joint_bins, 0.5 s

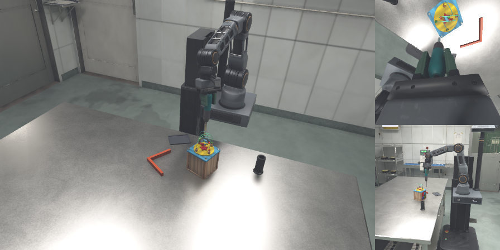R joints 100 6 105 11 63 118, 18 -418 321, 15 -15 -98, -68 -74 1, 30. Torso joints 480. Base. Camera 270 -1441 872, -27 80 -54, 94 35 5

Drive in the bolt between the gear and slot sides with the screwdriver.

130 134 129 129 122 125 0 128 128 128 128
